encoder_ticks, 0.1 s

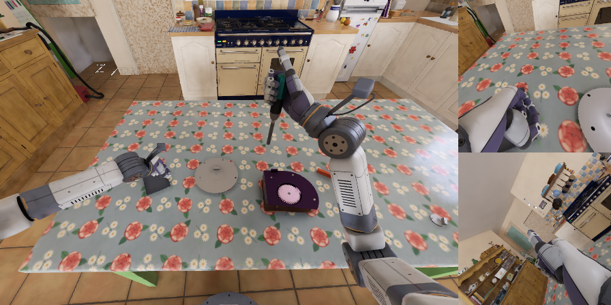R joints 26 20 -11 127 51 -42 81, 529 -60 1208, 16 98 13, 97 -18 17, 0, tips 68 94 79, 22 41 71, 5 36 68, -11 34 65, -27 37 67. L joints 48 58 -71 104 36 -54 97, 568 248 798, 8 -43 -90, -86 -49 15, 0, tips 18 -41 106, 19 -53 107, 6 -45 63, -10 -43 56, -22 -42 51. Torso joints 680. Base. Camera 130 0 1392, 68 0 -73, 0 -100 0
2346,2280,1921,3493,2630,1573,2965,0,68,94,79,22,41,71,5,36,68,-11,34,65,-27,37,67,2599,2704,1237,3235,2463,1435,3154,0,18,-41,106,19,-53,107,6,-45,63,-10,-43,56,-22,-42,51,680,0,0,2048

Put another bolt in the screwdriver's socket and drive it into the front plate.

2413,2254,1877,3477,2652,1542,2978,0,64,96,79,22,41,68,5,39,62,-11,36,61,-28,38,64,2587,2695,1245,3231,2492,1490,3139,0,19,-47,102,20,-47,104,6,-45,64,-10,-43,56,-22,-42,51,680,0,0,2048
